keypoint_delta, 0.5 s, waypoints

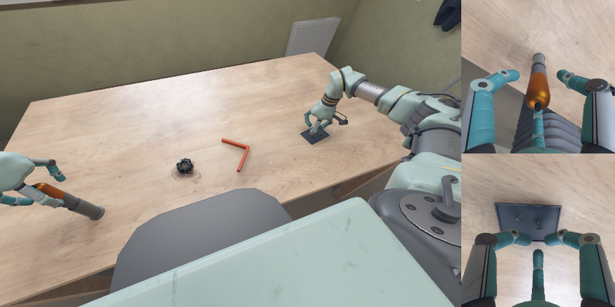R 380 553 527, -1 100 0, -100 -1 -4, 23, tips 0 -20 132, 17 10 132, -17 10 132. L -467 401 157, -2 100 0, 4 1 100, 70, tips 0 43 147, 37 -21 146, -37 -22 146. Base. Camera 1350, 0 82 57, 100 0 0

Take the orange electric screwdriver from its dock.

R500500500504500500495500500t500500500i500500500m500500500 L500542500500499505500500496t500500500i500500500m500500500 B500500500
